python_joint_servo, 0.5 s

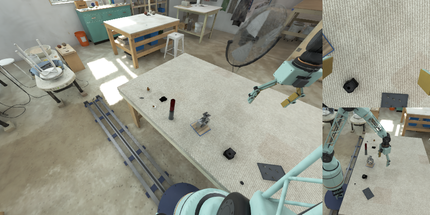R joints 26 25 115 -1 40 -26, 621 -286 323, 0 -1 -100, 3 -100 1, 172. Torso joints 155. Base. Head 12 50. Camera 56 226 820, 63 13 -77, 21 -98 0
arm.servo_j([0.446, 0.440, 2.000, -0.012, 0.701, -0.461])
arm.gripper.move(0.172)
torso.move(0.155)
base.move(0.000, 0.000, 0.000)
head.move(0.210, 0.874)

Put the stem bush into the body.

arm.servo_j([0.272, 0.440, 2.014, 0.023, 0.676, -0.482])
arm.gripper.move(0.152)
